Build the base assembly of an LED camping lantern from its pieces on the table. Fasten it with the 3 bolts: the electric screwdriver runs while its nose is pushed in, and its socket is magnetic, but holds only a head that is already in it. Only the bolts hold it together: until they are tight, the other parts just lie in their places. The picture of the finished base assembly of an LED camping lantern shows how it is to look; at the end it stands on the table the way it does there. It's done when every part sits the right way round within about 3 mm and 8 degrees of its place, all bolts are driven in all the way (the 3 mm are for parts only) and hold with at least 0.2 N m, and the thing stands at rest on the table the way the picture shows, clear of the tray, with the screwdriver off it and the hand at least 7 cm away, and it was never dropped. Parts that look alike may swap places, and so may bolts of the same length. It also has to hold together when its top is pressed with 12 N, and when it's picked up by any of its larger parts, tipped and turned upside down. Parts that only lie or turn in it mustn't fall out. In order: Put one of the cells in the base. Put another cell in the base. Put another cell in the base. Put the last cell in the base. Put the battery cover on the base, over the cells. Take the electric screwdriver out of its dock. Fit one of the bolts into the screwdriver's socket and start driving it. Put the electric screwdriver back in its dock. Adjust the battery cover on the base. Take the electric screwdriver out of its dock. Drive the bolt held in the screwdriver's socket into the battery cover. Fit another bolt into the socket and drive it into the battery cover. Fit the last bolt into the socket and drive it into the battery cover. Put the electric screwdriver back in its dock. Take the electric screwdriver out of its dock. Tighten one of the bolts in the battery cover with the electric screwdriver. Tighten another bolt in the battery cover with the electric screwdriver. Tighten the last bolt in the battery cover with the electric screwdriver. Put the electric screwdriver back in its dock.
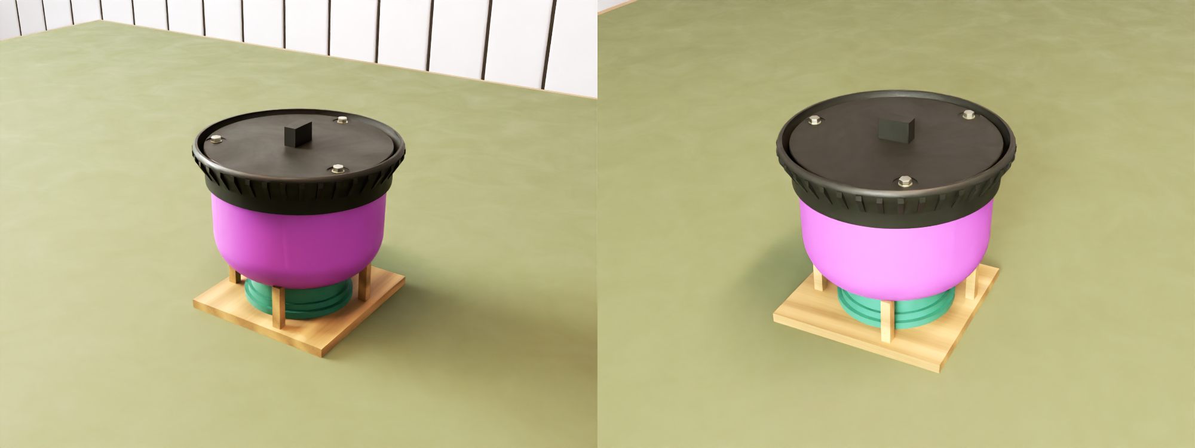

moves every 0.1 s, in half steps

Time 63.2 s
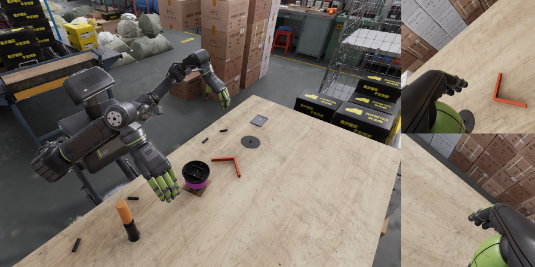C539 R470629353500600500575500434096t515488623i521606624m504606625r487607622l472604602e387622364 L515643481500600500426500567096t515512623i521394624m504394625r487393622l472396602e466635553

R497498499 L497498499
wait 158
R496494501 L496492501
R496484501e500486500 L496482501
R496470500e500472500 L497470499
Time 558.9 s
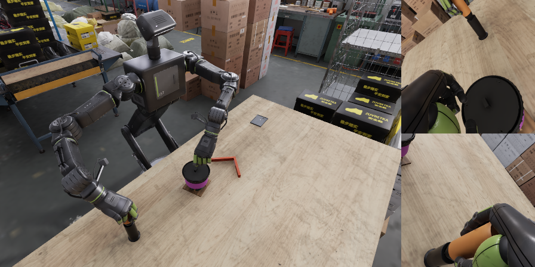C539 R431680355498600503598503479029t515524624i523567625m506567625r490541557l479541551e368632419 L499681419500600500550500587015t517474606i517432607m506456574r490460565l479461559e535630512

Rr500502499
hold
Re518568502
hold
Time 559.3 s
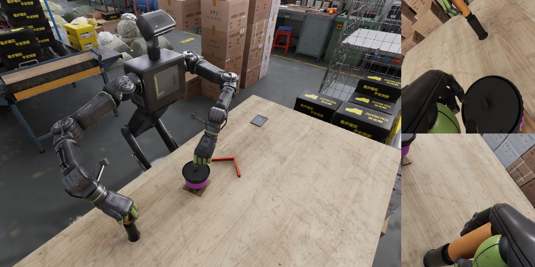C539 R432680355497600502598503480029t514523624i523566625m506566625r490543556l479541551e369634419 L499681419500600500550500587015t517474606i517432607m506456574r490460565l479461559e535630512

hold
Rt502523494
hold
Rt502522494
hold
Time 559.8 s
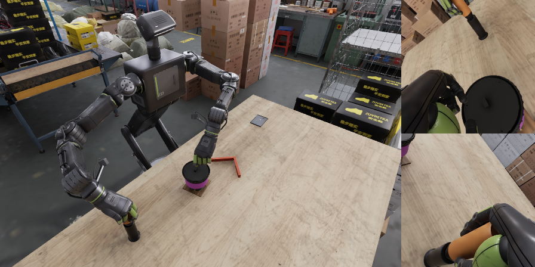C539 R432680355498600503598503479028t514523624i523567625m506567625r490543556l479541551e370640419 L499681419500600500550500587015t517474606i517432607m506456574r490460565l479461559e535630512

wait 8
Rt503522494
hold
hold
hold
hold
hold
hold
R499496503 L502496506500498500500t500495500i500505500
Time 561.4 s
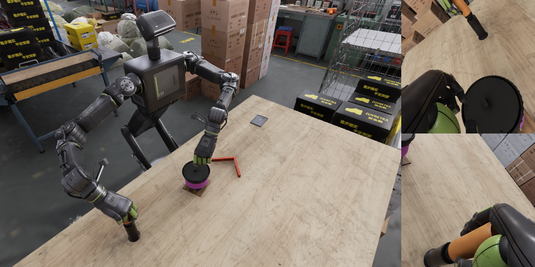C539 R432680355498600503598503479028t515523624i523567625m506566625r490543556l479541551e370640419 L499681419500600500550500587015t517474606i517432607m506456574r490460565l479461559e535630512

R499486503500498500500 L512492521501488502500
R501476504500496500500t502522494 L524486540501478502500e535476536
R501466504497494499500e511496494 L535488553499470503500i500505500
R501458504497494499500 L540494560499464503500t500499500e544474554
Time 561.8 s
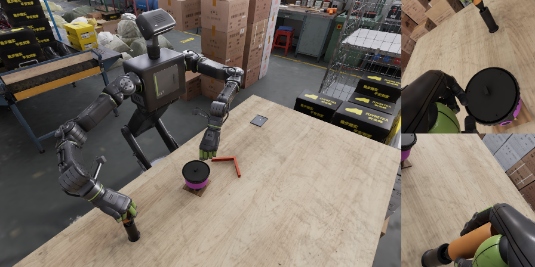C539 R432676355498600502598503483028t514523624i523567625m506567625r490543556l479541551e370639419 L505680428498600500533501594007t517469606i518438608m506456574r490460565l479461559e542626519

R500454506500494500500e515500490 L541504564501462502500t500498500i500503500
R499438503500492500500 L541498559501464502500t500497500e534478551
R500434504500488500500e532500482 L541510564503462503500t500500499i500502499
R502414499497486499500 L543502559500462504500t501497498i501506498m500500498r500500499l500500499
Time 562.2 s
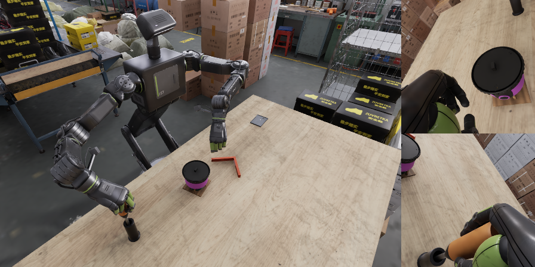C539 R432665355498600502599502488028t514523624i523567625m506567625r490543556l479541551e374637417 L513679439497600499509501600004t517467606i518440608m506456574r490460565l479461559e550622532

R501420504500484500500 L544516567501462504500t501493496i502509496m500500497r500500497l500500497e525500555
R503416507500486500500e540472481 L544508565501464502500t501492496i501508496m500500497l501500497
R511424517500486500500 L541510564501464502500t500501502i499496502m500500502r500500502l500500501e519502551
R525436533500484500500 L539516564501462504500m500500502r500500502l500500502
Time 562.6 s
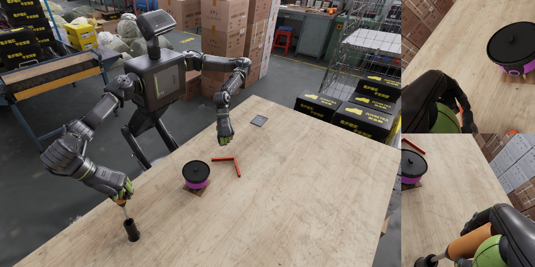C539 R434647357498600502600502501028t514523624i523567625m506567625r490543556l479541551e382633413 L523683454494600498478501597000t518463604i519445606m507456573r490460564l479461558e556624545

R548448555497482499500 L540508560499462503500
R566478573500480500500 L538518562501462502500m500500501r500500501l500500501
R574488577500480500500m500490496 L542516561501464502500
R572490573499482498500 L541516559499464503500e507508547
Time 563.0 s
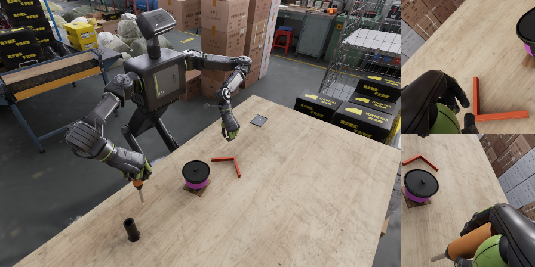C539 R447643371498600500599502516028t514523624i523567625m506567625r490543556l479541551e385633412 L532687466493600496451500587002t518466606i518441608m507456574r490460566l479461559e559626557

R573492575501482497500 L541516559499462503500
R572494578502480499500 L542516561499462503500
R573494580500480500500 L540518562499464503500
R573494580499480498500 L538520561500464500500
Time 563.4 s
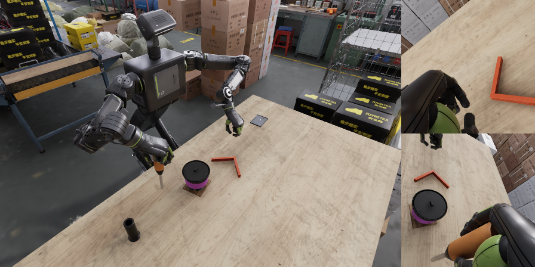C539 R463643387498600500595502530028t514523624i523567625m506567625r490543556l479541551e392637411 L541691479493599493429500570002t518466606i518441608m507456574r490460566l479461559e559629568

R571492576501480497500 L538518561500464500500e498508539
R571492576501480497500 L540520560498462501500
R572494578499482498500 L541520559498462501500
R574498579499482498500 L541522559499462503500
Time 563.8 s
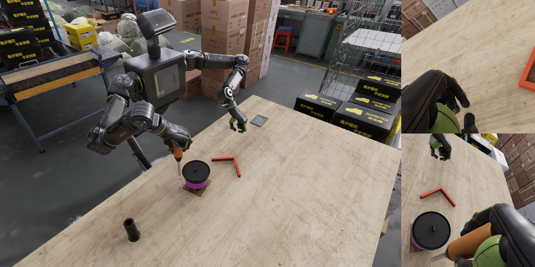C539 R479642403499600500590501543028t514523624i523567625m506567625r490543556l479541551e403639410 L550695491495599490412500548002t518466606i518441608m507456574r490460566l479461559e559632577

R573500580499482498500 L543516559498464501500
R566502573500482500500 L541516557498464501500e494502536
R550502558502486499500 L538518556498464501500
R532502539502492499500 L538518556497464499500
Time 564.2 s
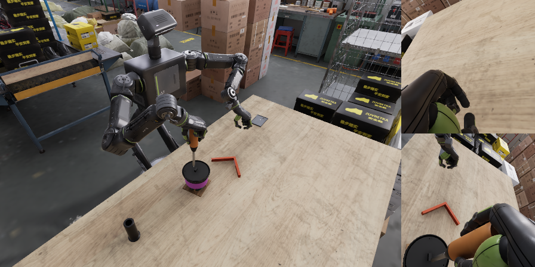C539 R492644417499600500584501553028t514523624i523567625m506567625r490543556l479541551e416641411 L559700503497599487402500522002t518466606i518441608m507456574r490460566l479461559e557633586

R513500518499496498500 L536520557497462499500
Ri499490498 L536520557498462501500
L536518557498462501500
Rt503522494 L539514558497464499500
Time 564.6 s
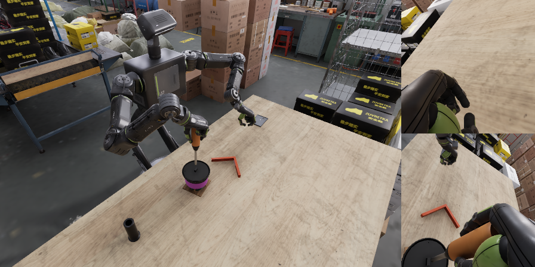C539 R493644418500600500584500554028t514523624i524567626m506567625r490543556l479541551e418642411 L568704515501599484400500493002t518466606i518441608m507456574r490460566l479461559e555635593

R498496501 L540514560497464499500e492496524
Re497496499 L540516562497462499500
L540514562497462499500
L538512562499464498500
